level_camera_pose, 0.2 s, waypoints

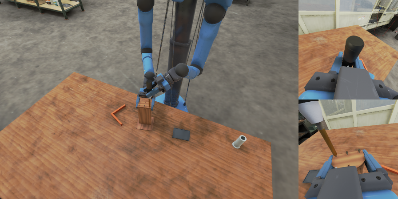R -36 771 598, -16 30 -94, -99 0 16, 86. L -17 619 584, -85 40 -35, -38 0 92, 35. Base. Camera 1724, -1 76 65, 100 1 0
R491693400484530406401500516086 L496655396415540465462500592035 B500500500

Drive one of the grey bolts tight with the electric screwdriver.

R491693400485530406401502517076 L496656396415540465462499592000
